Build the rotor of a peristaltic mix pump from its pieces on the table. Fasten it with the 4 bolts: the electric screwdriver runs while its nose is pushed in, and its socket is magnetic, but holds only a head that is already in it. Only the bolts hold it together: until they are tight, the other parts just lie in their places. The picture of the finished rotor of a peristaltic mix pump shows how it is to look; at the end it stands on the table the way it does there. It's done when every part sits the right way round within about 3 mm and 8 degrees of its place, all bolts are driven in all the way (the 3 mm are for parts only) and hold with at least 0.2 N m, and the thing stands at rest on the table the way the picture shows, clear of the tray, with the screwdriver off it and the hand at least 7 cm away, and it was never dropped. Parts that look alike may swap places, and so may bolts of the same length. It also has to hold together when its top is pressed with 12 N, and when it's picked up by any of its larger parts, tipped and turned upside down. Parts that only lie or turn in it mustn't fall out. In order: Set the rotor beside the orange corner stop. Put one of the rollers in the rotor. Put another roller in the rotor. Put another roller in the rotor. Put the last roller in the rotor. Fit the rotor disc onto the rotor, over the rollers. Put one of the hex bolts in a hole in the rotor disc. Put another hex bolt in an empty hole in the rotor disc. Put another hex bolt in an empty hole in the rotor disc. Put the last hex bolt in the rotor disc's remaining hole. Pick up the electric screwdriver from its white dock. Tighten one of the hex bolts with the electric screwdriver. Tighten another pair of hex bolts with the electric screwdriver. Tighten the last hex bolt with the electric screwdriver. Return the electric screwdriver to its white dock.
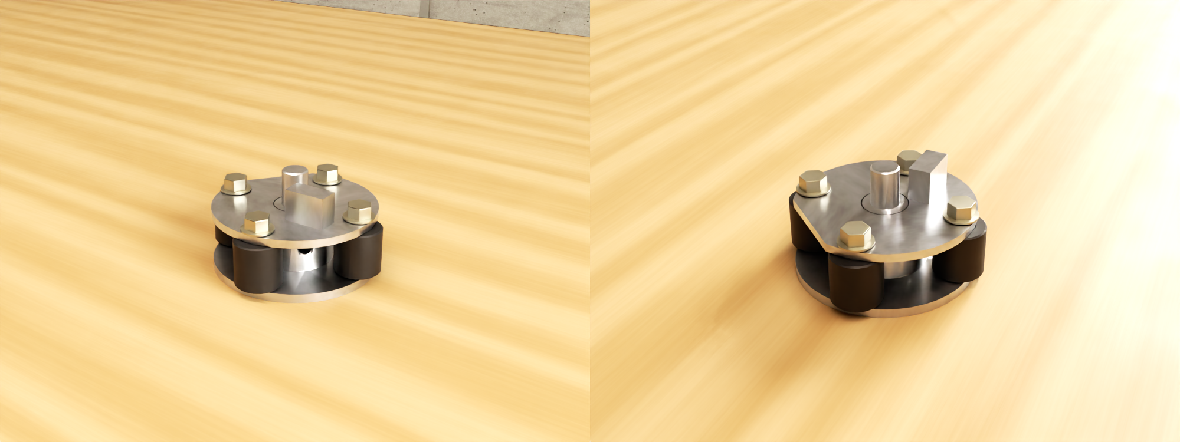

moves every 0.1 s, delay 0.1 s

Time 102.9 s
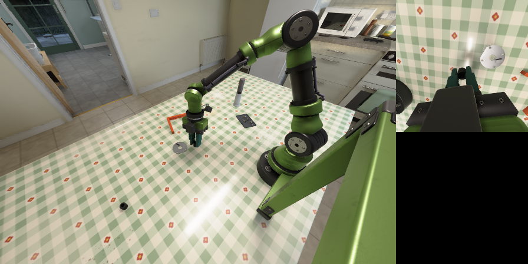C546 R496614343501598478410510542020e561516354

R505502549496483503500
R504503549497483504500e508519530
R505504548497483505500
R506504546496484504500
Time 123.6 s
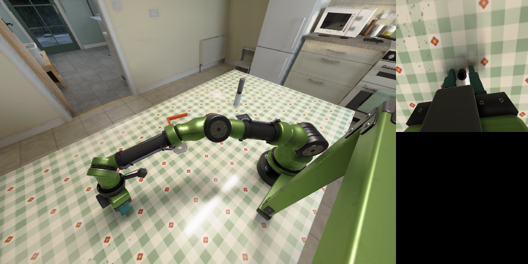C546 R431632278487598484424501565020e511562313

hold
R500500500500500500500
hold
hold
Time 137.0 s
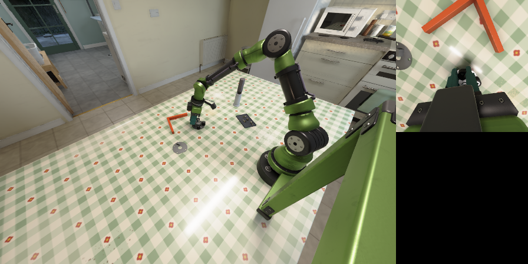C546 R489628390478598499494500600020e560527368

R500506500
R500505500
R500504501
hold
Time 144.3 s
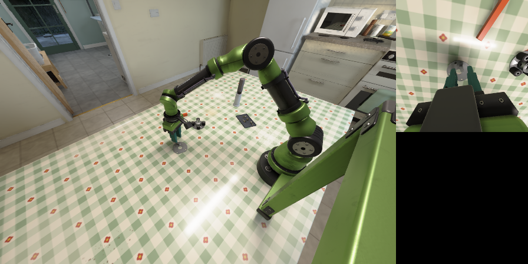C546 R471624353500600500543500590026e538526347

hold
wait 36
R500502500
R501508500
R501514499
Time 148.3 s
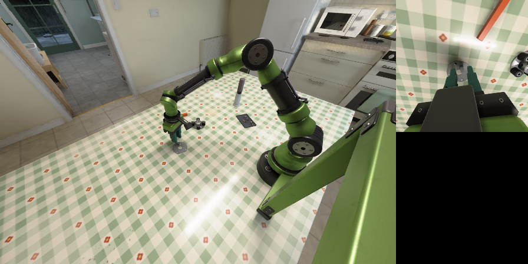C546 R471624353500600500543500590026e538527348

R500518499
R500517499
R501512500
R500507500
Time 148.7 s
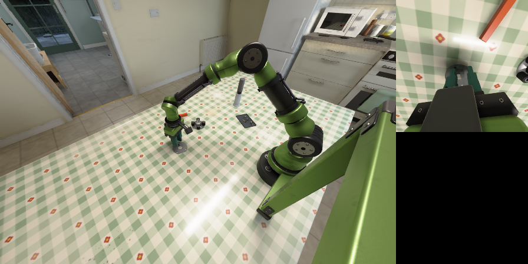C546 R472631353500600500543500590026e535530348

hold
hold
R500500500500500500474
hold
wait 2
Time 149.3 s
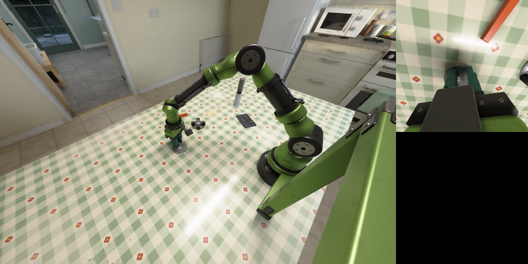C546 R472633353500600500543500590026e535530348

hold
hold
hold
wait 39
R500497500
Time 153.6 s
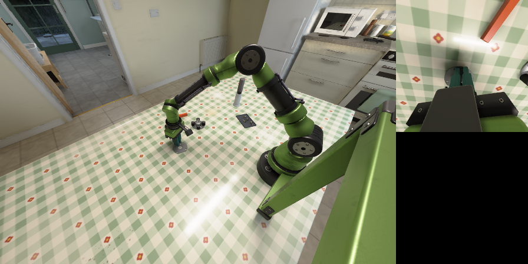C546 R472633353500600500543500590008e535530348

R500490500
R500483500500498500500e508493501
R501481501500495500500
R503483504500492500500
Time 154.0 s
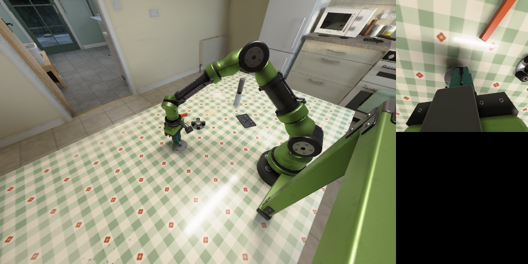C546 R472627353500600500540500592008e537528349

R504488505500488500500
R505494507500484500500
R505497507500482500500
R506497509500482500500
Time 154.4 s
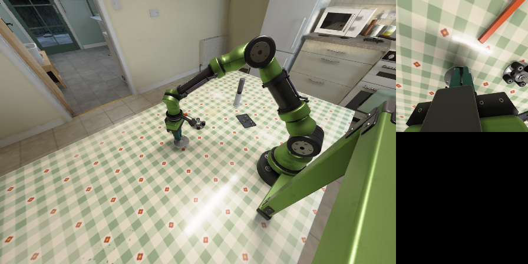C546 R474623356500600500519500598008e541526350

R506497508500482500500
R506497508500481499500
R507497508500481499500
R507497507500482500500
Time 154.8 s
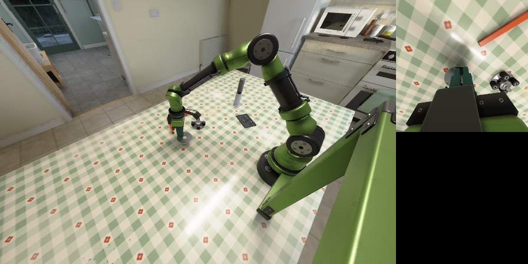C546 R476622360500600500490500600008e543525353

R506497507500482500500
R506497508500481500500
R506497509500481500500
R506498509500482500500
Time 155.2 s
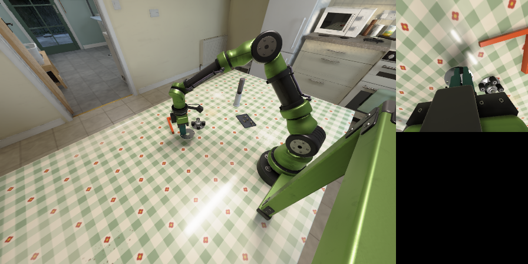C546 R479620363500600500463500593008e546525355

R506498508500482500500
R506498508500482500500
R506497508500481500500
R506497509500481499500
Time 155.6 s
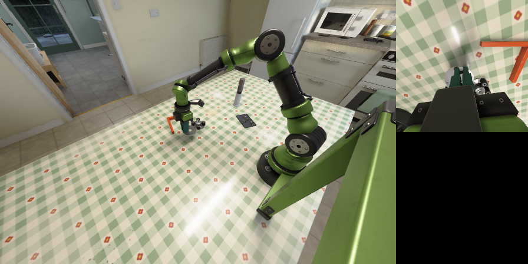C546 R482620367500600500439500579008e549524358

R506497509500482499500
R506498508500482500500
R506499508500481500500
R506499508500481500500e508502508
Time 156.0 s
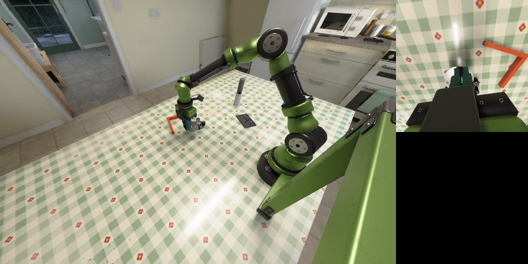C546 R484619371500600500419500558008e552524360

R506498507500482500500
R506498508500482500500
R506498508500482500500
R506498508500482500500
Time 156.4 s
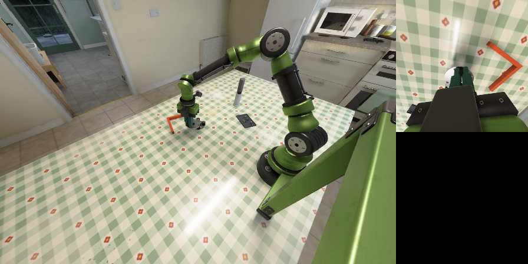C546 R487618374500600500406500534008e555525363

R506499507500482500500
R506499507500483500500
R504499506500486500500
R502499505500490500500
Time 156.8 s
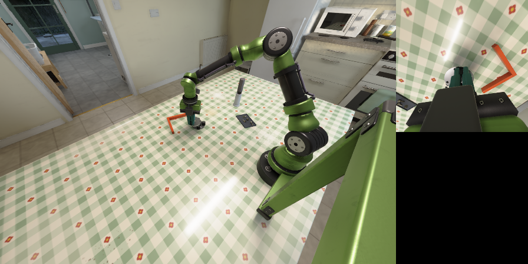C546 R489617377500600500400500510008e558525365

R501502503500494500500
R501505501500497500500
hold
hold
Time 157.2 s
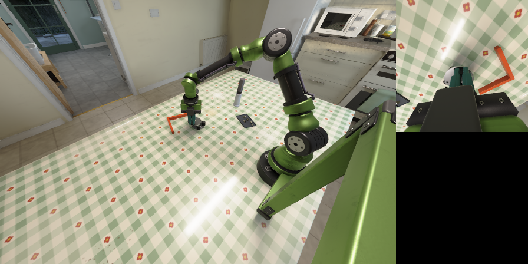C546 R489619378500600500400500503008e558526366

hold
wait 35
R501500502
R505500507
R509501512
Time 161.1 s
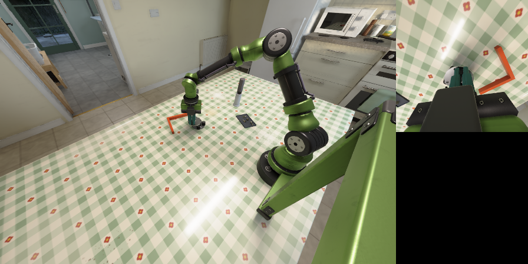C546 R490619379500600500400500504008e558526366

R511503515
R511506515
R507511510
R502513503
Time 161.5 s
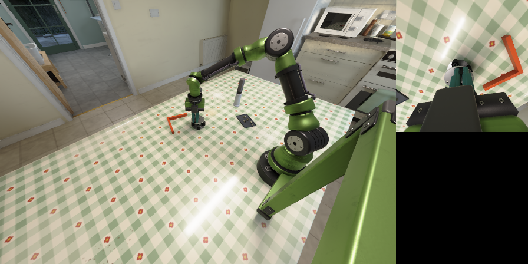C546 R494621385500600499400500504008e561527368

R500510500501499499500
R500506500
R500503500500500500500
hold
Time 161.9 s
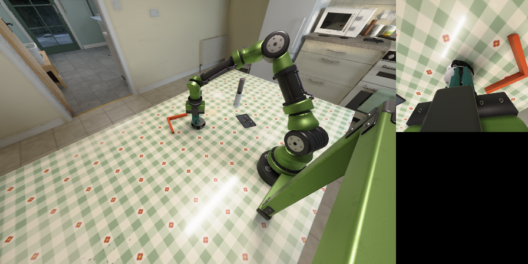C546 R494625385501600500400501503008e559528369

hold
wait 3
R500501500
R500502500
R500503500
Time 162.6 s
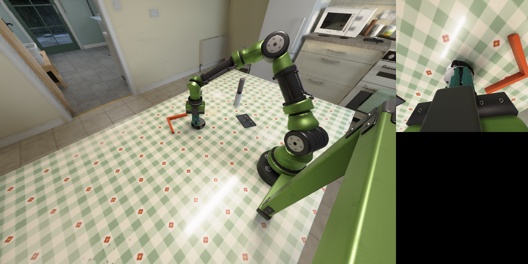C546 R494625385500600500400500503008e559528369

R500502499
R500502499
R500502500
R500503500
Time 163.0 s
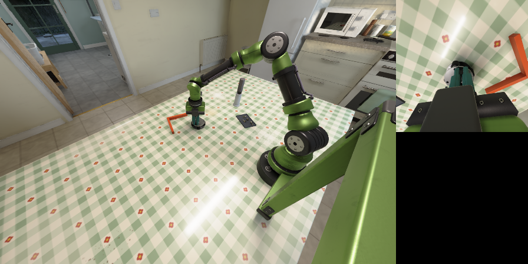C546 R494626385501600500400501503008e559528369

hold
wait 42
R499501500500500500515
R499501500500500500512
hold
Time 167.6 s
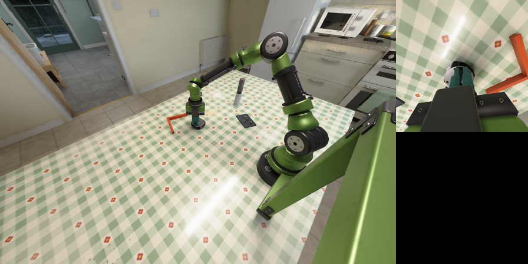C546 R494626385501600500400501503013e559529369

R500501500
hold
R500495500
R500487500
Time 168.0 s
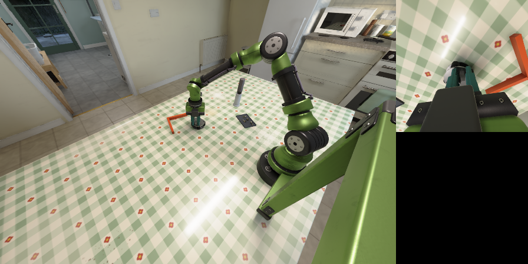C546 R494626385501600500400501503020e559528369

R501481500500501500500
R502478500500502500500
R506481502501506500500e510491495
R510489503501511500503
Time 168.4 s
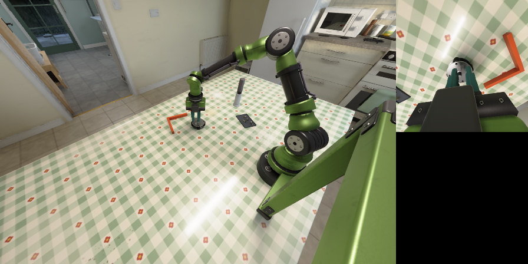C546 R495617385500600501400500508020e562524367

R513496503502514500500
R514498503503517500500
R515497503503518500500
R515496504503518500500
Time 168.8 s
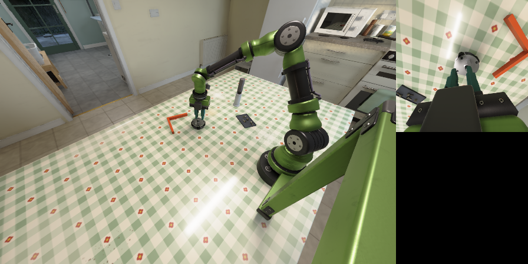C546 R501616386501600504405499531023e566520363

R515496504503518500500
R516496503502518500500
R516496503503518501500
R515495503503518501500
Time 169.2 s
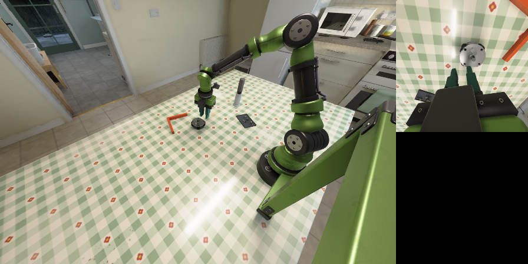C546 R508614388501600509417496556023e569516359

R515496503503518501500
R515497503503518501500
R516497503503518501500
R516497504503518502500
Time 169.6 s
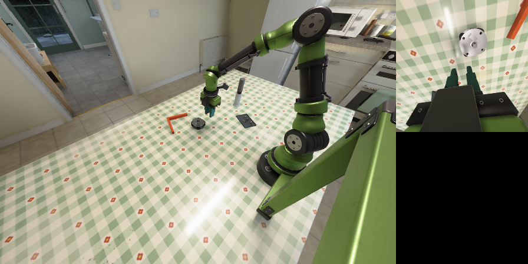C546 R515612390503599513436492576023e571512353

R515497504503518502500
R515497503503518502500
R515497502503518502500
R514497503504518502500
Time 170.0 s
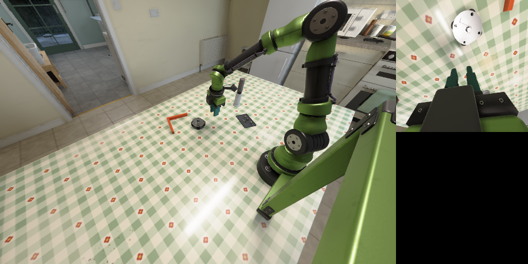C546 R521611391503599516459486590023e574509348

R514498503504518502500
R514499504503518503500
R514499504503518503500
R516498504504517503500
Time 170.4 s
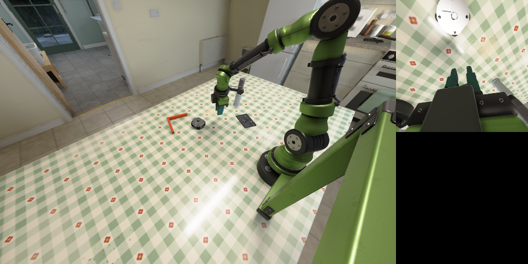C546 R528610393504598521486480597023e575507344

R516499503504517503500
R516500503503518503500
R515500503503518504500
R515499504504517504500
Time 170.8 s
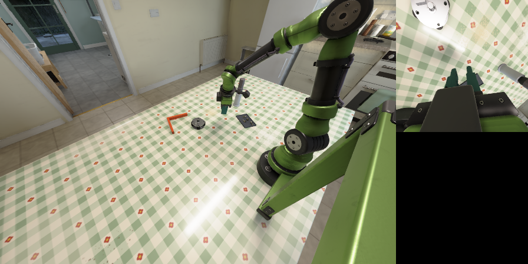C546 R534610395505597525514475596023e577506340

R515499504504517504500
R516498503504517504500
R516498503504517504500
R515499503504518504500
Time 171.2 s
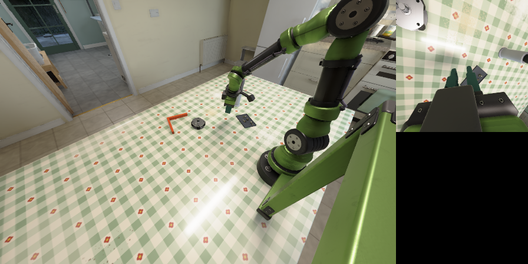C546 R541609396506595529539471587023e579505336

R515500503503518505500
R515499503504517505500
R515499503504517505500
R514499503504516505500
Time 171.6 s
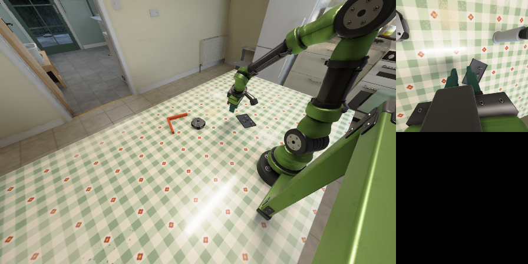C546 R548609398507594533563471572023e580504332

R515500503504517505500
R515501504504517506500
R515501504504516506500
R515501503504516506500
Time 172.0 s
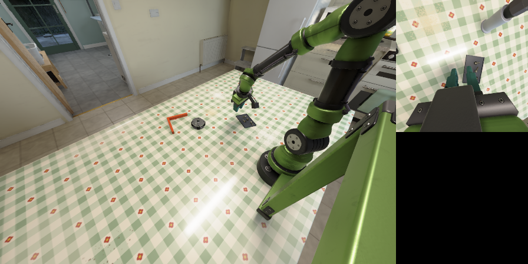C546 R554609400507593536581473552023e581503330

R515501503504517506500
R515501503504517506500
R516501504504516506500
R516502503504516506500
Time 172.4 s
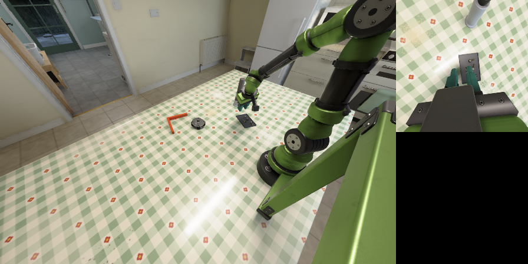C546 R561610401508591540594479528023e582503329

R516502502505516507500
R515501503505515507500
R515500504504515507500
R514501503504516507500
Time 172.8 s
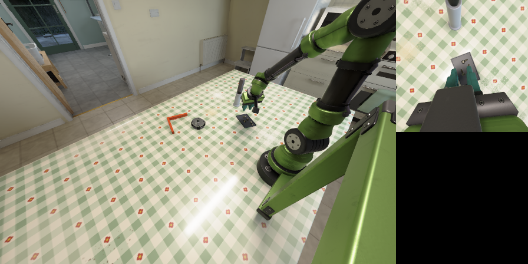C546 R568610403508589544599489504023e583503327

R514501503504515506500
R512502503504513506500
R509504503503510505500
R505507501502507503500
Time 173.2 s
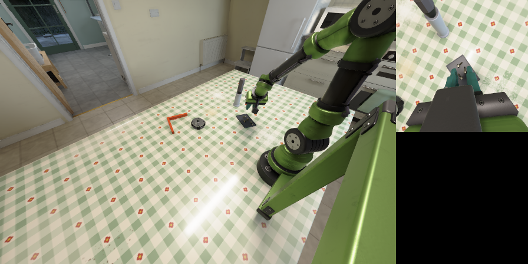C546 R573611404509588547599498484023e583503328

R503509500501504502500
R502510500
R501508500
hold
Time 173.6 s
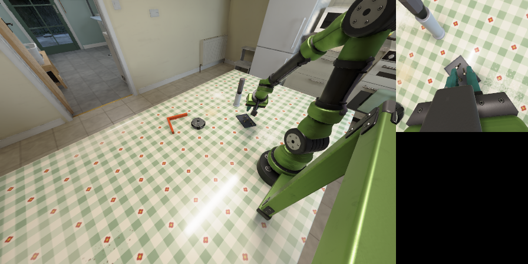C546 R574615404509588547598500481023e583503331

hold
hold
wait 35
R500506500500499500500
R501513500500498500500
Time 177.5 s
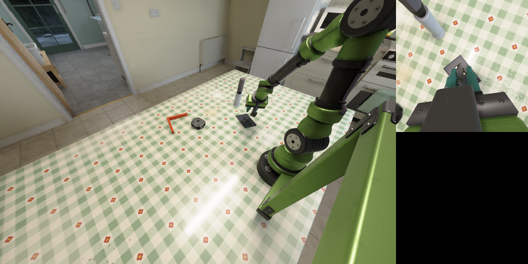C546 R574616404509587548598500481023e582504332

R501519500500497500500
R501523499500497500500e498507525
R501524499500497500500
R501520500e507508525
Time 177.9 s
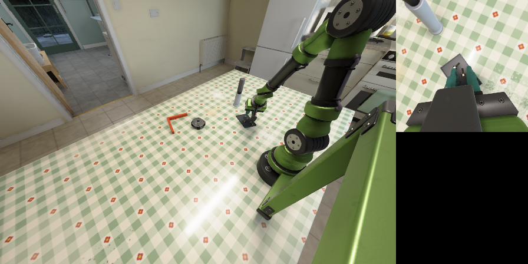C546 R574625404508588548599500485023e581506343

R499516500
R499510500
R499506500
hold
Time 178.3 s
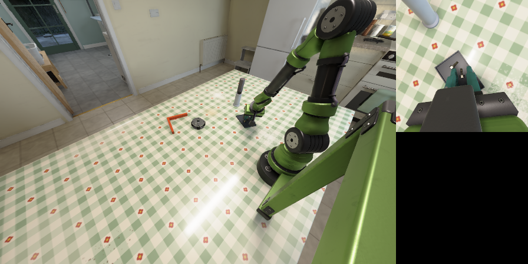C546 R574631404507587548599500486023e583509349

hold
hold
R500500500500500500477
hold
hold
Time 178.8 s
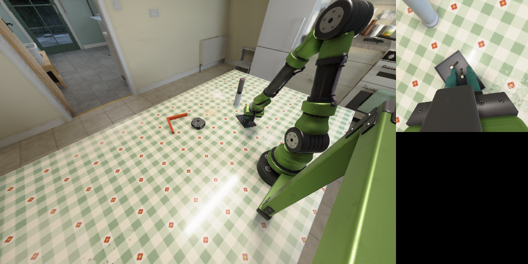C546 R574631404507587548599500486021e583509349

hold
hold
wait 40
R500499500
R501493499
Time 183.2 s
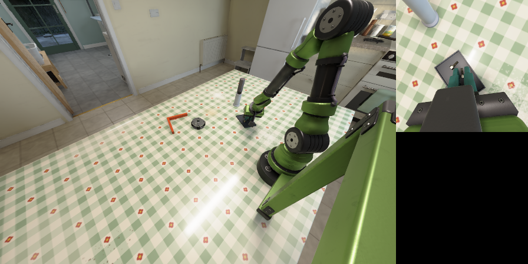C546 R574631404507587548599500486013e583509349

R502487499
R500481500
R498479501499500500500
R491484501497500500500
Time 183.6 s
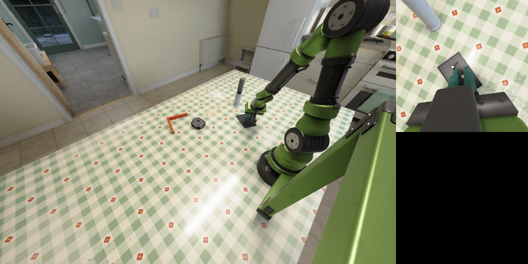C546 R574623404507588548599500486013e582505340

R484491500496500501500
R480493500495501501500
R474493499492501501500
R467493497489500502500
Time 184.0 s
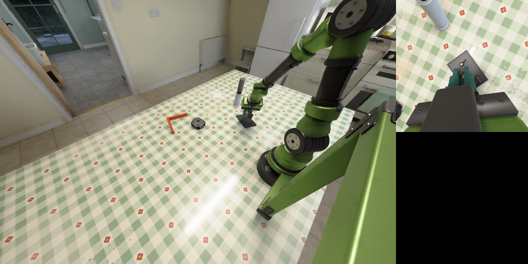C546 R565620404507591540599500485013e581505338

R461493497487500503500
R453493499485500503500
R447494498484500503500
R446494495484500503500
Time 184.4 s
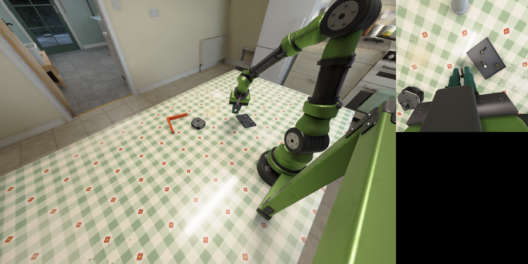C546 R546616402503598519599500484013e580508346

R447494495484501503500e490516533
R447496496483501503500
R446498497483501503500
R445500497484500503500
